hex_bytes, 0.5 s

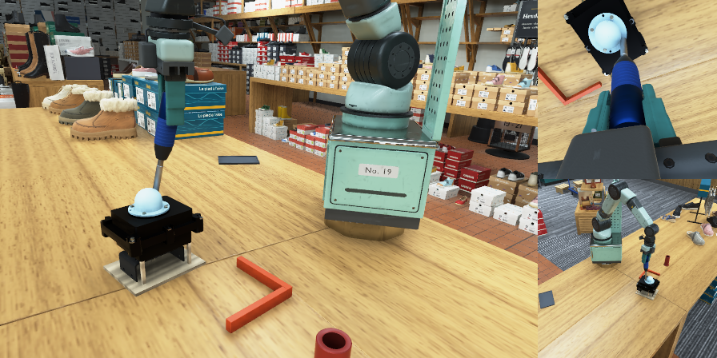R -161 106 637, -5 99 10, -47 -11 87, 34. Camera 389, 1 32 95, 100 -4 0

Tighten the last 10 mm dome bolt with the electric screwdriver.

7FF7FD8007BD808676BF0
